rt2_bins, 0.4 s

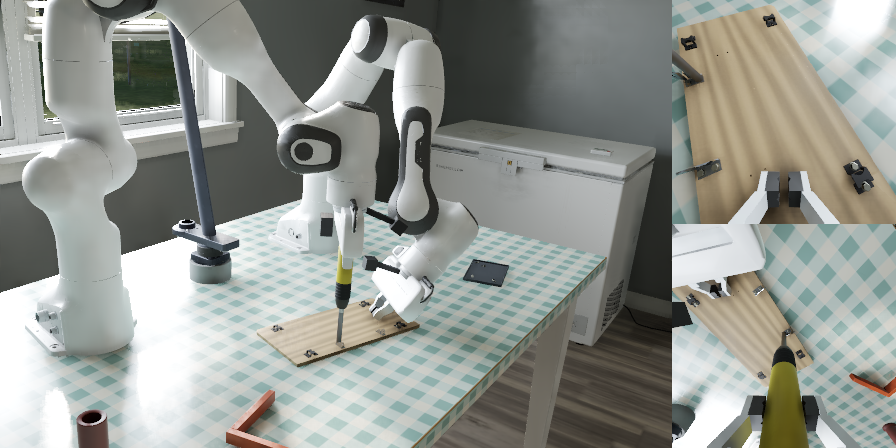R 442 -76 191, 0 -1 -100, 64 -77 0, 29. L 431 70 23, -43 -52 -74, -77 64 -1, 7. Camera 1085 -1031 635, -55 78 -31, 81 59 5

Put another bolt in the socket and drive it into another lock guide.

0 128 128 138 128 128 128 255 128 128 127 128 128 128 227
